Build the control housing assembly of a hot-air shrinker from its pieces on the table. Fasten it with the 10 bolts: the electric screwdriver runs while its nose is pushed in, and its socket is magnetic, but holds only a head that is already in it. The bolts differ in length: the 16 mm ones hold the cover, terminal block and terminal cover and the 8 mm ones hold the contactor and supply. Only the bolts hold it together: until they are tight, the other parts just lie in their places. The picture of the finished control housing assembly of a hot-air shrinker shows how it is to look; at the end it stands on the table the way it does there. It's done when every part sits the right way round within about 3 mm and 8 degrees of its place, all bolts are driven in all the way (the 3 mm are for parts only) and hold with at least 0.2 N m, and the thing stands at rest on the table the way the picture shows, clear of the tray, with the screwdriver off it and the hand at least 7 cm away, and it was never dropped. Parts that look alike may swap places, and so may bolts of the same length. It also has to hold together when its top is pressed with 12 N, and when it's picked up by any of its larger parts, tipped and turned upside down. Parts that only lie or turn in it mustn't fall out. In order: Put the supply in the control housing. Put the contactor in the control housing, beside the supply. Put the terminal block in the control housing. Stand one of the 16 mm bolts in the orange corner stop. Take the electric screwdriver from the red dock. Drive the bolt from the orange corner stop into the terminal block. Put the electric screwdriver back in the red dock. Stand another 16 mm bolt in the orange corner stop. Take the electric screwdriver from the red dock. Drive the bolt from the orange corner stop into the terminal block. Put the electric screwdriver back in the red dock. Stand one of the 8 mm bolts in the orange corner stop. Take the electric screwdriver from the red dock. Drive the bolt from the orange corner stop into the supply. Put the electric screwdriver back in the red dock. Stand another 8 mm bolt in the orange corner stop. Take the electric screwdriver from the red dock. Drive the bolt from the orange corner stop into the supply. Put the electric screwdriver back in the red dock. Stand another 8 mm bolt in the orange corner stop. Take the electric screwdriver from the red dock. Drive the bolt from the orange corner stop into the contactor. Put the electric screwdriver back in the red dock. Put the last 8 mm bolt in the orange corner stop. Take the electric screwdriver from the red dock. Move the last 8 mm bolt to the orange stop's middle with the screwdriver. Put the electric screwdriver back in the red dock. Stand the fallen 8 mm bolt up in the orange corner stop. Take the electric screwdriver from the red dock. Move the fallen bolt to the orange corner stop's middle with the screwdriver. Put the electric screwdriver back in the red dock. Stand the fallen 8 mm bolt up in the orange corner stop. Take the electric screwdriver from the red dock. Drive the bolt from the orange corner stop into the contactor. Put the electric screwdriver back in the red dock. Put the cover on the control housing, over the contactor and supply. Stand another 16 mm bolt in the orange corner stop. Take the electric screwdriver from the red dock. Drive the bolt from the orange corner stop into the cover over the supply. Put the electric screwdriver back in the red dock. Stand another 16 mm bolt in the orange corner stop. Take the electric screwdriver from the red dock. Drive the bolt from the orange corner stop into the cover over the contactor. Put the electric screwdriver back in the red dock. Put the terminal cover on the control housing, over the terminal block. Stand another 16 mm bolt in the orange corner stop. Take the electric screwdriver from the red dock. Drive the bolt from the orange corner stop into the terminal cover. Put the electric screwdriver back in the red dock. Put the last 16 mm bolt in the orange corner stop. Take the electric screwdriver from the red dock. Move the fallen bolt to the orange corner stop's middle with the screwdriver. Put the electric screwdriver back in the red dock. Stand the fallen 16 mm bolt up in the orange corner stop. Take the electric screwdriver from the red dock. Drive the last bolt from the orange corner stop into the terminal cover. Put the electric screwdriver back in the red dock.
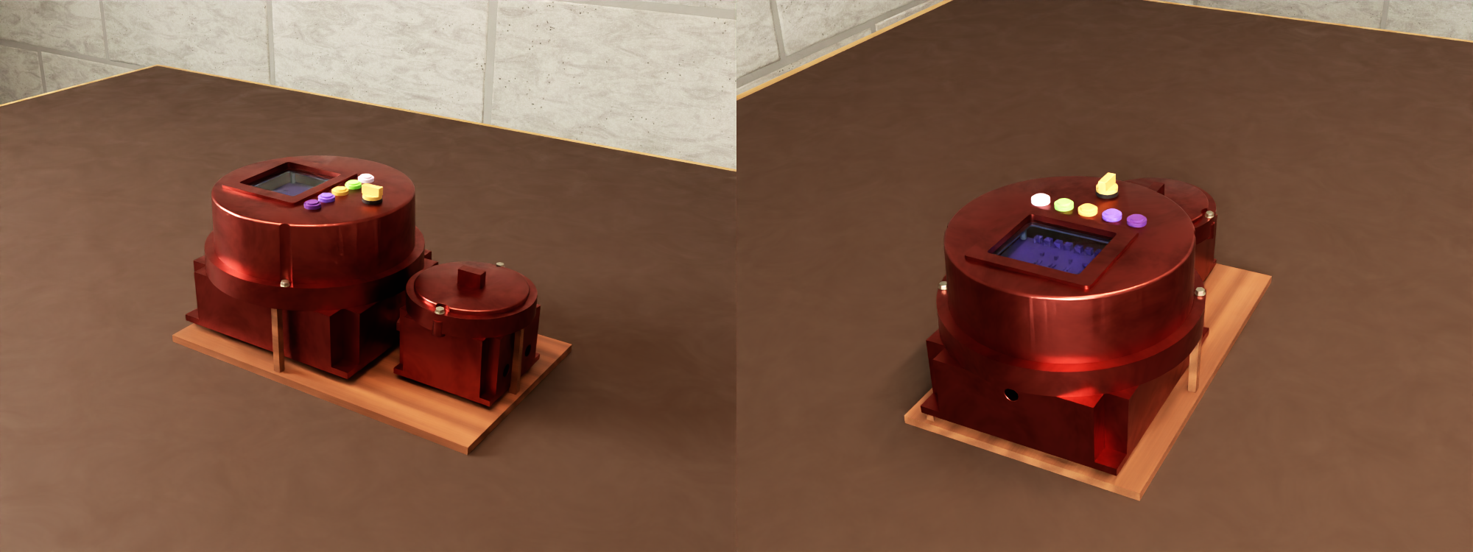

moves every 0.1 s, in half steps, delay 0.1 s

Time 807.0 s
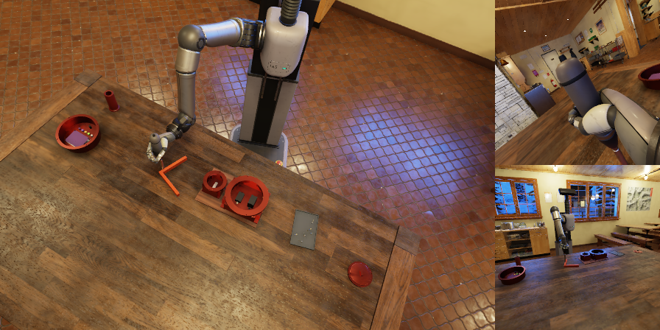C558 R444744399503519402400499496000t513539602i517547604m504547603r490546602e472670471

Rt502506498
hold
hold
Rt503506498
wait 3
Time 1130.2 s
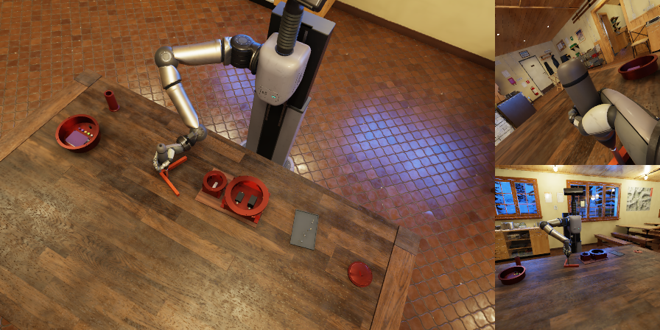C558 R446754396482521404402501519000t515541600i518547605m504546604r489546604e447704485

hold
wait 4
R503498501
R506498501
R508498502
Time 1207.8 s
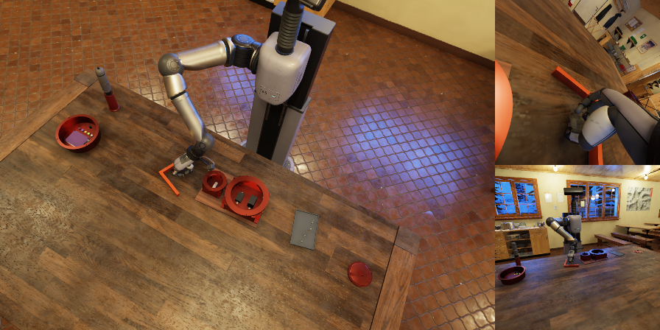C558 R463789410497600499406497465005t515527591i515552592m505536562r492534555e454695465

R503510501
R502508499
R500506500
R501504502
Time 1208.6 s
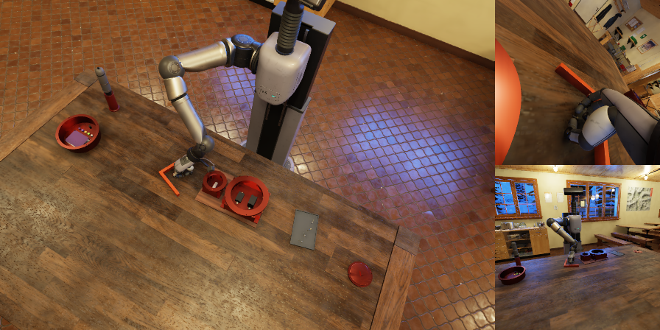C558 R463792410497600499406497465005t515527591i515552592m505536562r492534555e454697464

R502498499
hold
hold
R503498501
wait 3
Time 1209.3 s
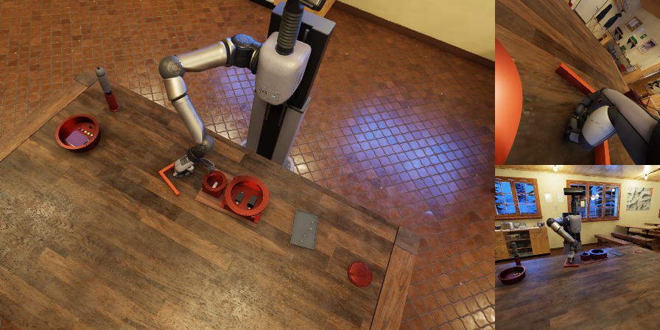C558 R463792410497600499406497465005t515527591i515552592m505536562r492534555e454697464

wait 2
R503500501t500503499i500497499m500500499r500500499
Rt500504498m500500497r500500498
R503502501t500505498i500496498r500500497
Ri500497499m500500497
Rt500503499i500497499m500500497r500500498
R502500499t500501500i500499500r500500498
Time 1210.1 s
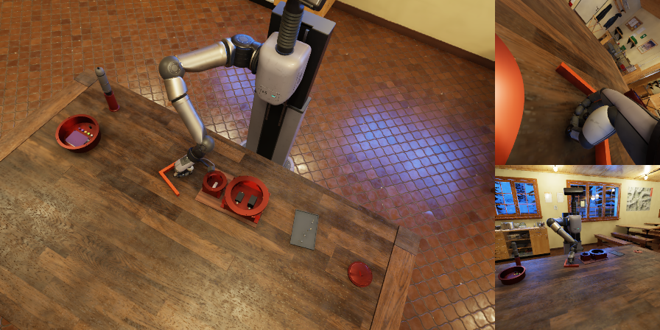C558 R463792410497600499406497465000t515531589i515549590m505536559r492534552e454697464

Rt500502500i500498500m500500497r500500498
R503502501t500502500i500498500r500500498
Rm500500498r500500498
Rt500502500i500498500m500501498r500501498
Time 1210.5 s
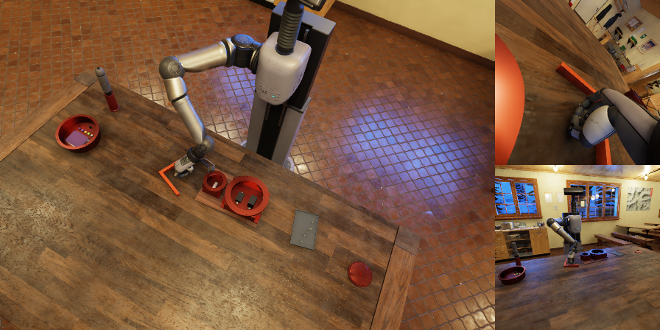C558 R463792410497600499406497465000t515533589i516546590m505536555r492534550e454698464

R501500502501498502500t500501500i500499500
Rt500500501m500501500r500501500
Rt500499500i500501500m500499501r500500501
R503502501500500500500t500501500i500499500m500499501r500499501
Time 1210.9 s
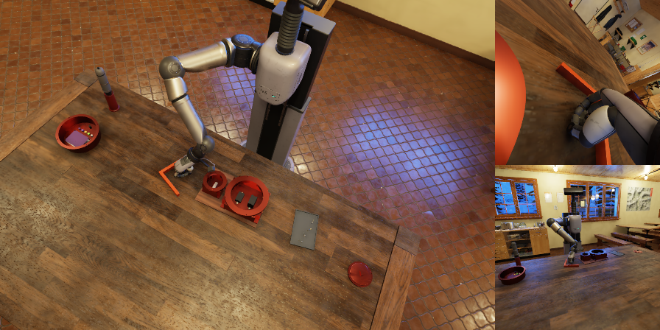C558 R463792410497600499407497464000t515534589i516546590m505537554r492535548e454698464

hold
R502500499t500498502i500502502m500500508r500499506
Rt500501500i500499500m500500507r500500505
Rm500501503r500501502
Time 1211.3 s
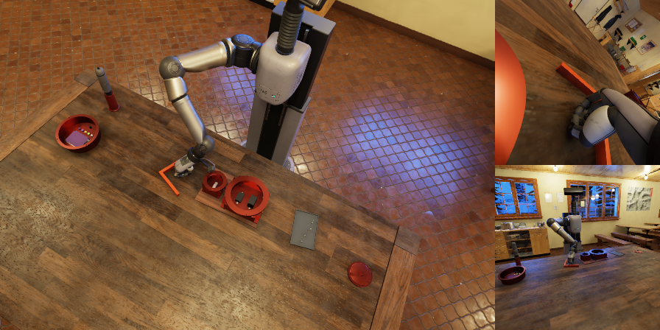C558 R463792410497600499407497464000t515534589i516546590m505536558r492533552e454698464

Rt500502499i500498499m500500498r500501498
R503500501
Rm500500497r500500498
Rt500503499i500497499r500500498
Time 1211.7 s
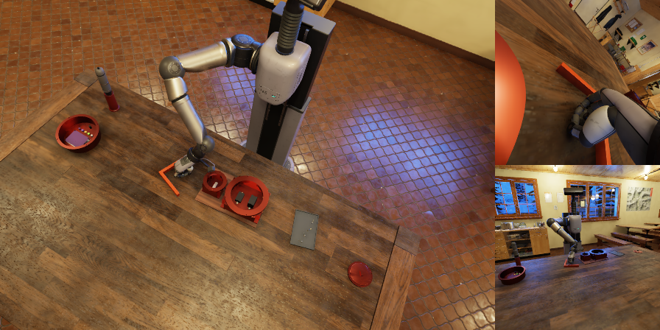C558 R463792410497600499407497464000t515534589i516546590m505536558r492534552e454698464

Rm500500497r500500498
Rr500500498
Rm500500498r500500498
Rm500500498
Rm500501498r500501498
Re553430434
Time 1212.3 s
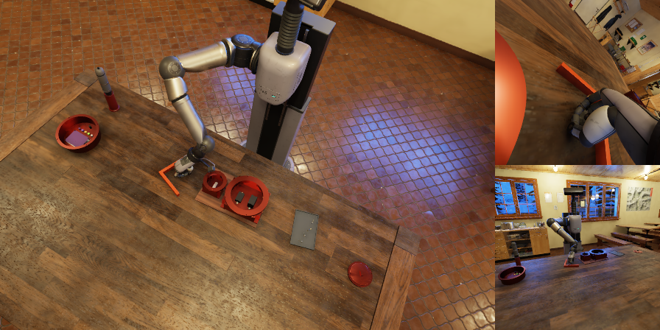C558 R463792410497600499407497464000t515535589i516546590m505537555r492534549e454697464

Rm500501499
Rr499501499
hold
hold
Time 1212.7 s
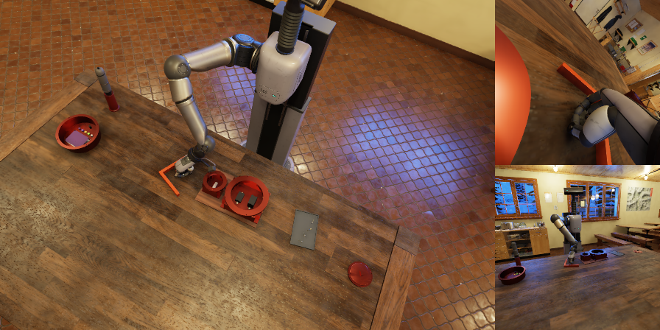C558 R463792410497600499407497464000t515535589i516546590m505538553r492536547e461689456

R498500501
hold
Rt501503499
hold
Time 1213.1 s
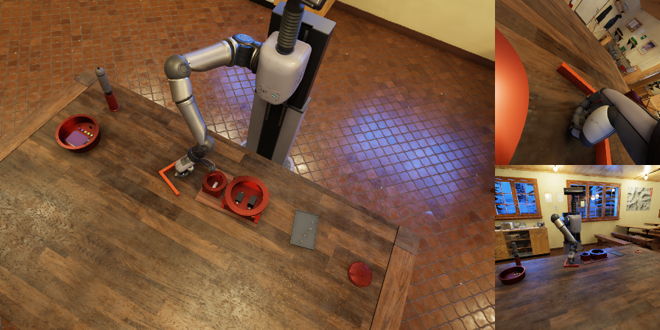C558 R463792410497600499407497464000t515535589i516546590m505538553r491536546e461689456

hold
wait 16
R500498500t500502499
R500492500i500498500r500500501
R500484500m500500501
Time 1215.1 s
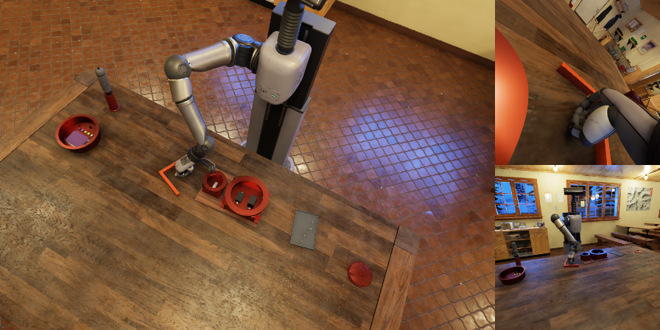C558 R463792410497600499407497464000t515534589i516546590m505538553r491536546e461689456

R500474500t500501500r501499502
R500468500t500502500m500500502
R500464500
R503468501r500500501
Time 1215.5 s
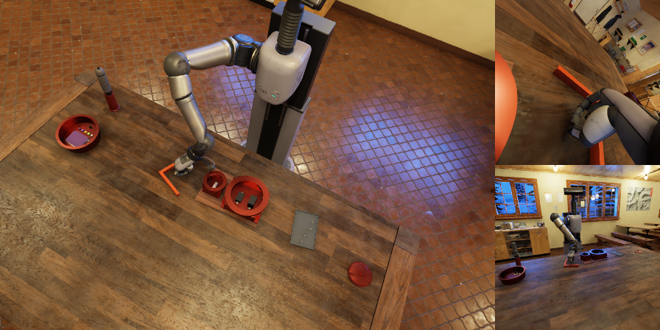C558 R463789410497600499407497464000t515534590i516545591m505538554r492535548e460686457

R503480501m500500501
hold
Rr500500501
hold
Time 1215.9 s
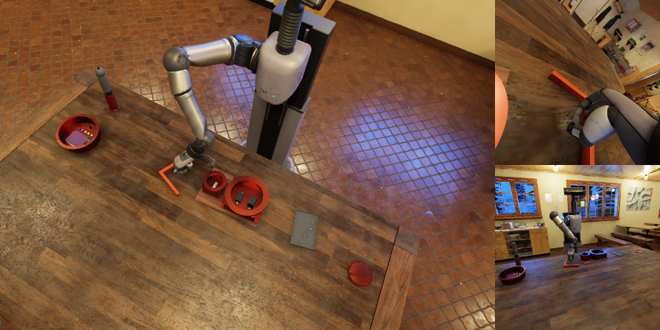C558 R463785410497600499407497464000t515535590i516546591m506538555r492535549e460683458

Rm500499501
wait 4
R502496499
R499492498500496500500
R494488499500488500500
R491484501500480500500
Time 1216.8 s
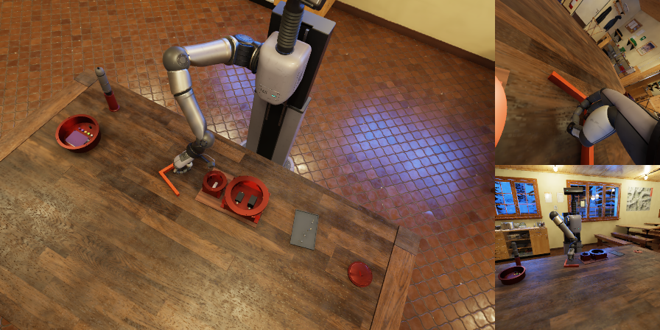C558 R462784410497600499407497463000t515535590i516546591m506536556r492535550e460682458

R487478501500472500500
R481472500500466500500
R478472502500460500500
R477474500498458501500
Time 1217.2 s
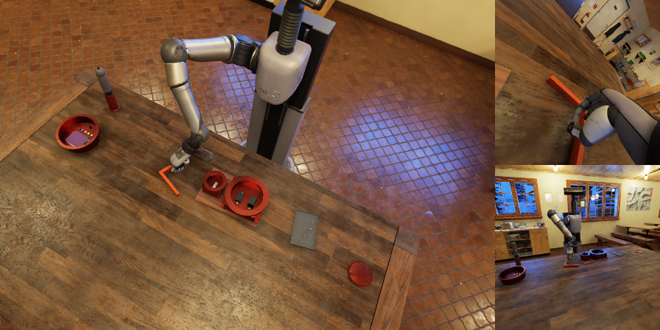C558 R459780410497600498415497447000t515535590i516546591m506536556r492535550e458679463

R477478500498456501500
R477482500500456500500
R476486499500458500500e485492544
R476488499500458500500
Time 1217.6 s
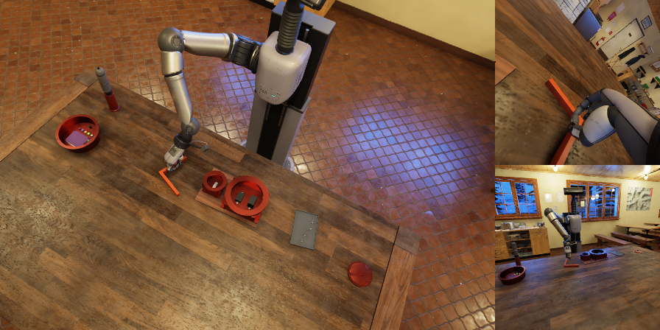C558 R455777410498600497433497426000t515535590i516546591m506536556r492535550e456675471

R475492501500458500500
R476492499500456500500
R476494499500456500500
R476500499500456500500
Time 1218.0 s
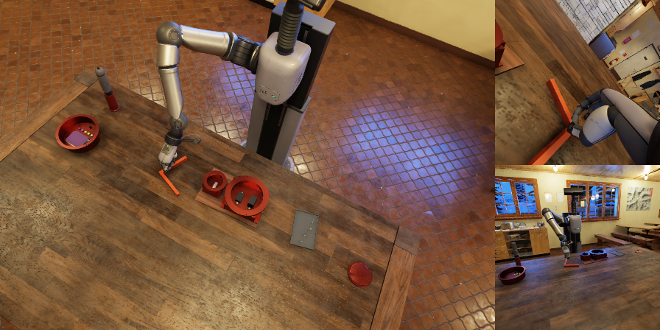C558 R450775410499600497455497411000t515535590i516546591m506536556r492535550e454674478

R474502500500458500500
R475506501500460500500
R477510500500462500500i500497498
R484516501500470500500
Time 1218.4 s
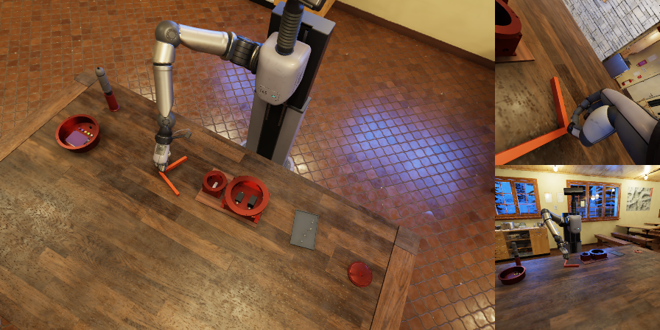C558 R445776410500600497480497402000t515535590i516546591m506536556r492535550e452676482

R490522499500480500500
R496528500500490500500
R498530501
R500520500
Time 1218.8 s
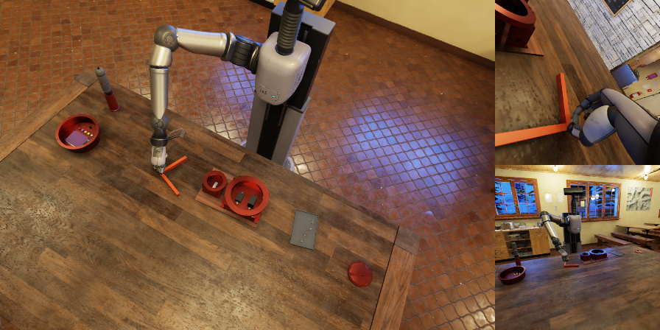C558 R443781410500600497492497400000t515535590i516546591m506536556r492535550e450681483

hold
hold
hold
hold
hold
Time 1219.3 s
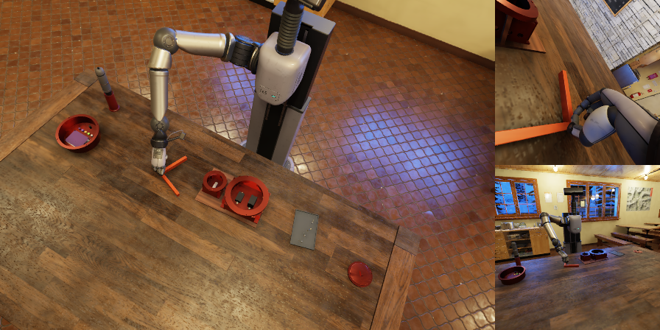C558 R443783410500600497492497400000t515535590i516545591m506536556r492535550e449684483

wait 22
R503502501
R503506501
R503510501
R503512501
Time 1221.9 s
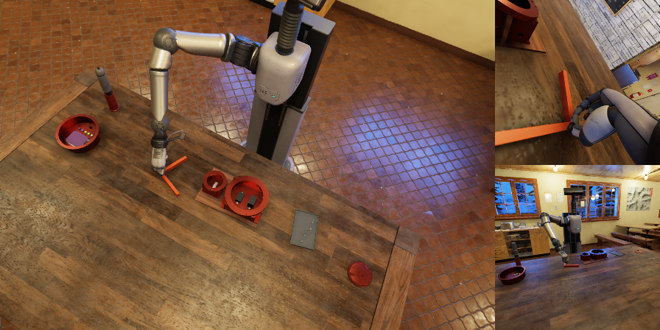C558 R443783410500600497492497400000t515535590i516545591m506536556r492535550e449684483

R503512501
R501510502
R501508502
R501506502
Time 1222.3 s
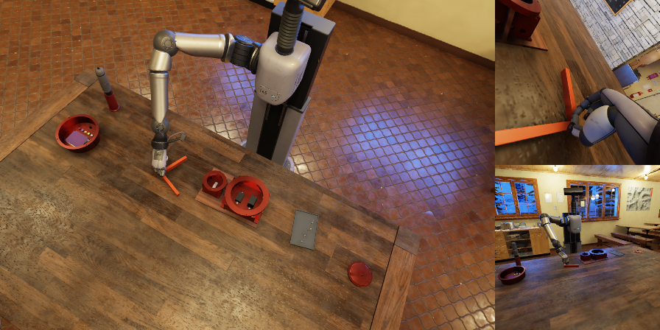C558 R443785410500600497492497400000t515535590i516545591m506536556r492535550e449686483

R503506501
R502506499
R502506499
R500504500
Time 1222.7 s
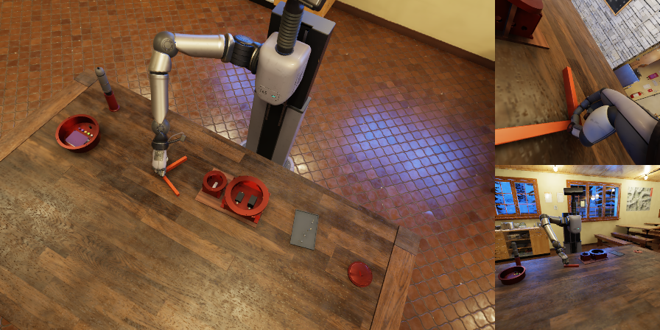C558 R443787410500600497492497400000t515535590i516545591m506536556r492535550e448687483

R503498501
hold
hold
hold
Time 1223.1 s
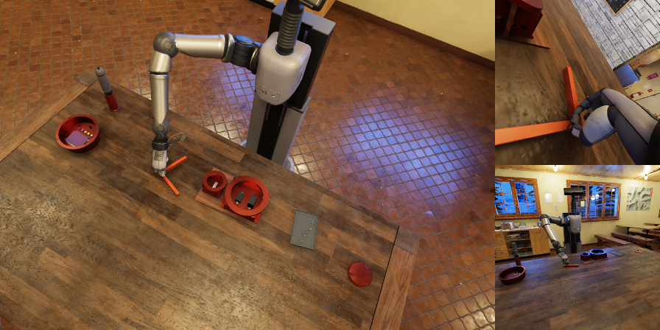C558 R443787410500600497492497400000t515535590i516545591m506536556r492535550e448688483

hold
hold
hold
hold
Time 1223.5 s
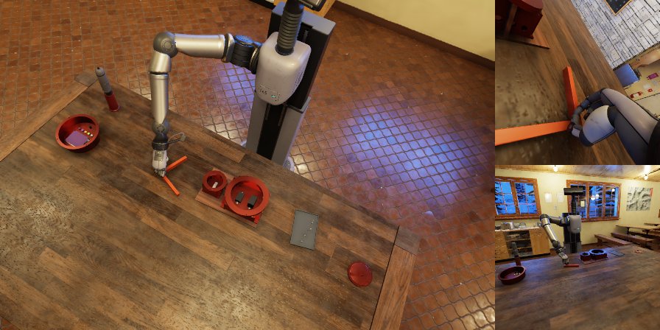C558 R443787410500600497492497400000t515535590i516545591m506536556r492535550e448687483

hold
R500498500
hold
hold
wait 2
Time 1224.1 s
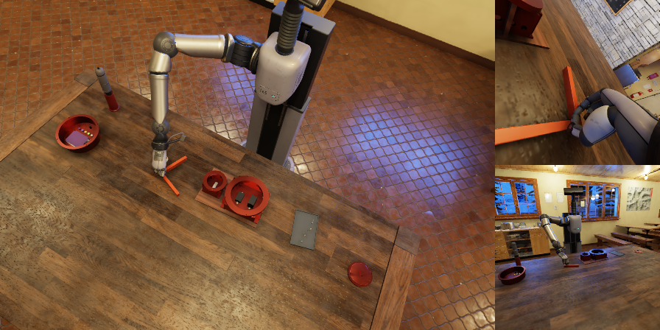C558 R443787410500600497492497400000t515535590i516545591m506536556r492535550e448687483

hold
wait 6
R502498499
hold
R501498497
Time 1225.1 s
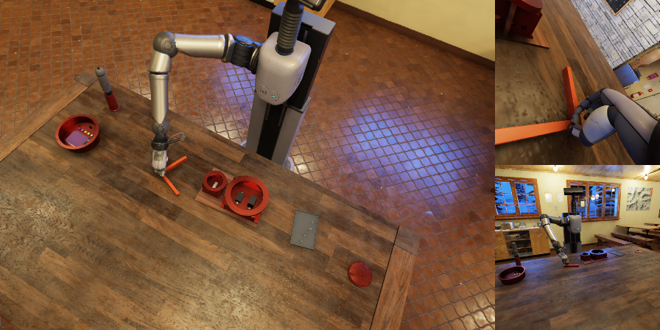C558 R443787410500600497492497400000t515535590i516545591m506536556r492535550e448687483

Rm500500501
Rr500499501
hold
Rt500501500i500498499
Ri500499500r500501500
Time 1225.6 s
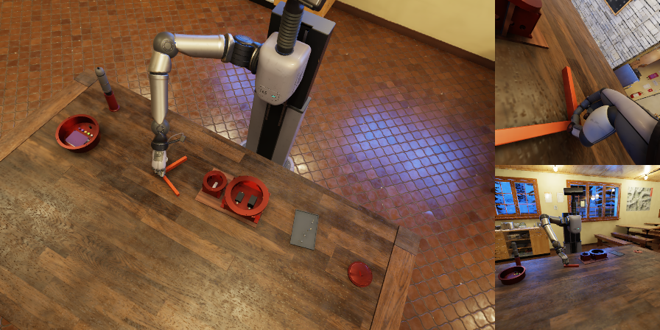C558 R443787410500600497492497400000t515535590i516545591m506536557r492534551e448687482

Rt500499500i500501500r500501499
hold
hold
Rt500498500i500501500m500500502r500499502
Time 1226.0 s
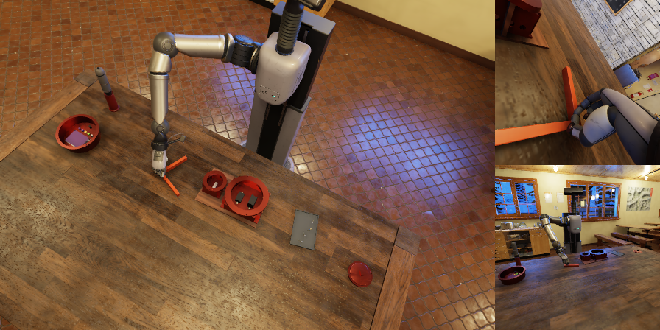C558 R443787410500600497492497400000t515534590i516546591m506536557r492535550e448687482

Rm500499503r500499504
Rm500500504r500499504
Rt500499500m500500502r500499503
Rm500500502
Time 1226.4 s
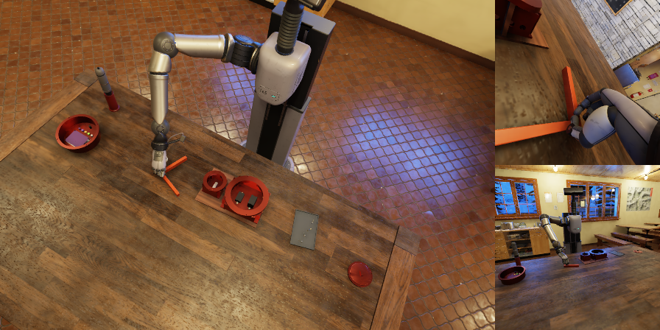C558 R443787410500600497492497400000t514532590i516547591m506536560r492534554e448687482

R503498498m500500502r500500501
Rr500500501
hold
R504498500
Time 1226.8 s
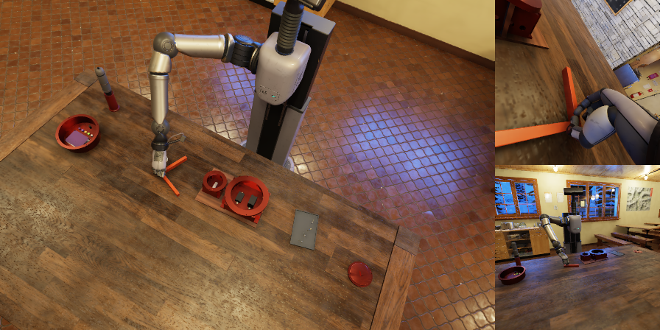C558 R443787410500600497492497400000t514532590i516547591m506536562r492534555e448687482

hold
hold
R503498501
hold
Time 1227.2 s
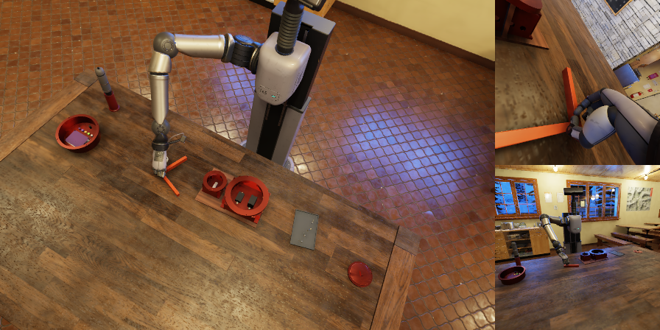C558 R443787410500600497492497400000t514532590i516547591m506536562r492534555e448687482

hold
hold
Rt500503501i500497501
Rt500504500i500496500
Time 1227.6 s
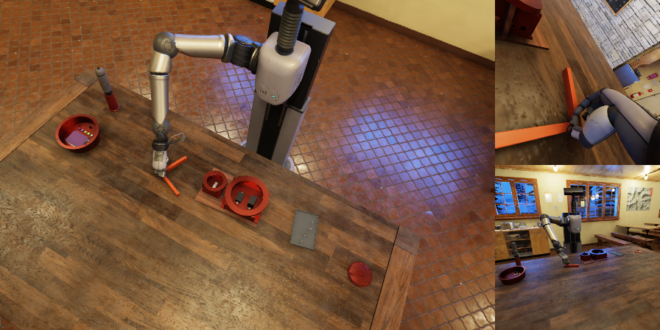C558 R443787410500600497492497400000t514532590i516547591m506536562r492534555e448687482

Rt500504500i500496500
Rt500501499i500499499m500501499
Ri500499499m500500498r500500498
Rt500502499i500497499m500500497
Rr500500498
Rt500501499i500499499m500500499
Rt500499500i500502500m500500502r500500501
Rt500497500i500504500r500500502
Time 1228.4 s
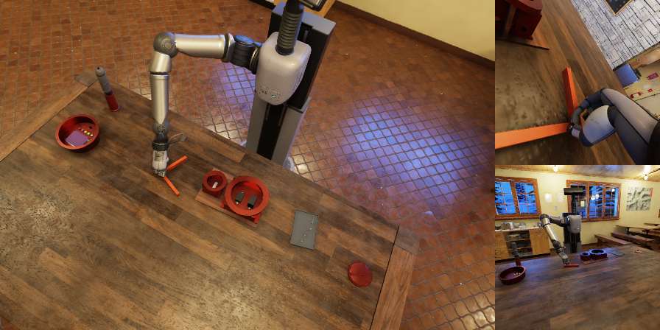C558 R443787410500600497492497400000t515534590i516543592m506536560r492534553e448687482

hold
Rm499500501
Rt500496500i499503500
Rt500497500
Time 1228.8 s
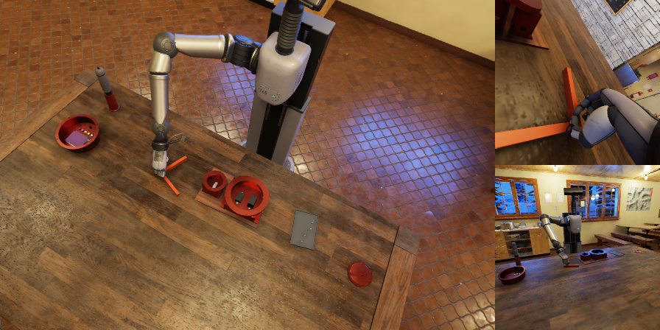C558 R443787410500600497492497400000t515531590i516547592m506536562r492534555e448687482

Rt500498500
hold
Rt500499500i500502500
hold
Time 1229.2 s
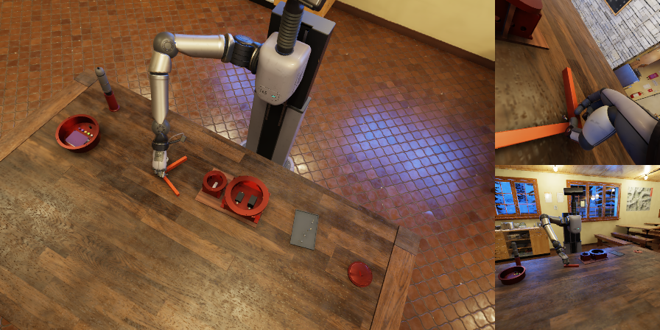C558 R443787410500600497492497400001t515529590i515549592m505536562r492534555e448687482

hold
R503492501
R504486502
R501478502
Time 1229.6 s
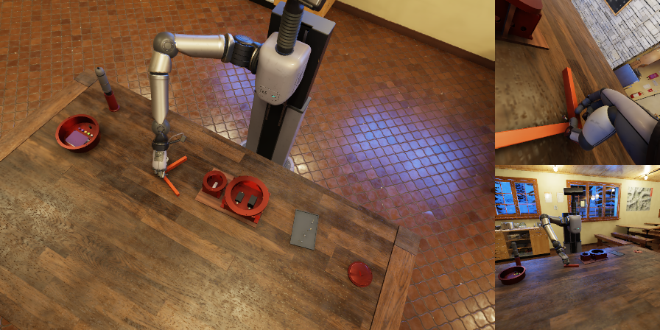C558 R443787410500600497492497400003t515528590i515551592m505536562r492534555e448687482

R498474501
R496472500
R494474501
R496482500
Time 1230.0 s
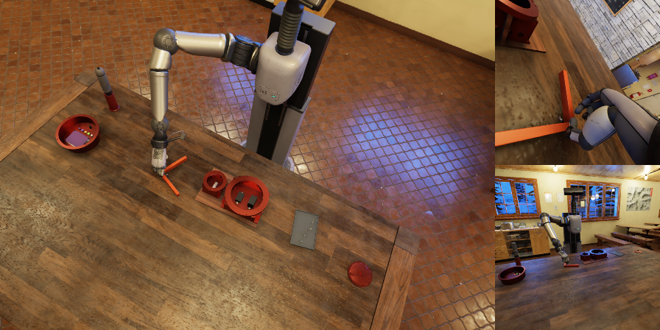C558 R443783410500600497492497400003t515528590i515551592m505536562r492534555e449684483

hold
hold
hold
hold
hold
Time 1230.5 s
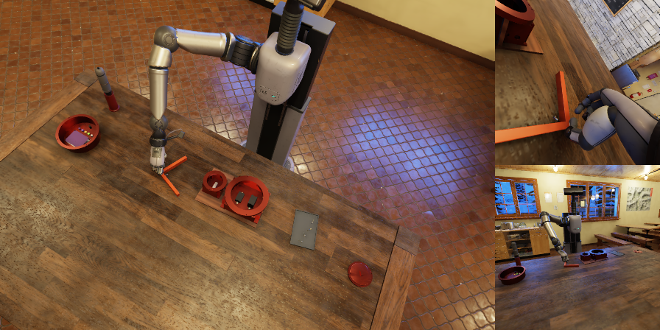C558 R442781410500600497492497400003t515528590i515551592m505536562r492534555e450682483

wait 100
Rt500499501i499501502m500500501
Rt500494507i499508508m500500507r500499504
Rt500483513i499521513m499511527r499500519
Rt499470513i502531511m498535540r498521541
Rt500468506i502528504m499546533r498543543
Rt499478500i503516499m500540516r499553527
